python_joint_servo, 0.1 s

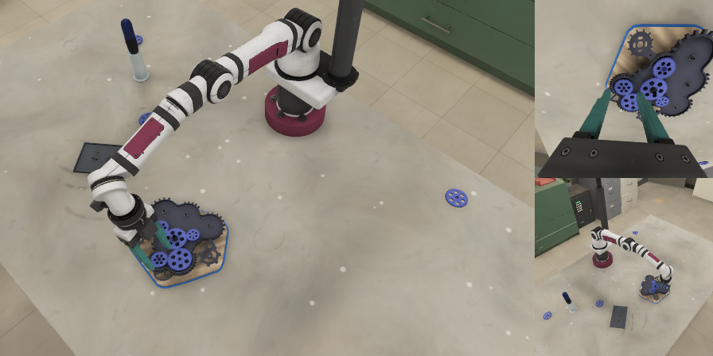R joints -3 74 32 -15 93 -130, 558 88 65, -6 22 -97, -98 -22 1, 48. Camera 731 574 1024, -42 -39 -82, -68 73 0
arm.servo_j([-0.060, 1.285, 0.551, -0.257, 1.627, -2.270])
arm.gripper.move(0.048)

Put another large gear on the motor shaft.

arm.servo_j([-0.064, 1.274, 0.561, -0.258, 1.630, -2.271])
